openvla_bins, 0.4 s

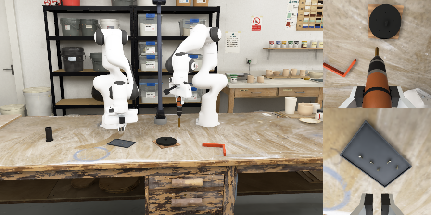R -245 128 1641, 0 97 24, 95 -7 30, 10. L 111 -38 1626, 0 97 24, -46 -21 86, 32. Camera 618, 0 -97 -24

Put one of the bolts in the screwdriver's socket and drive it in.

131 135 131 128 149 133 33 128 128 128 128 128 128 0
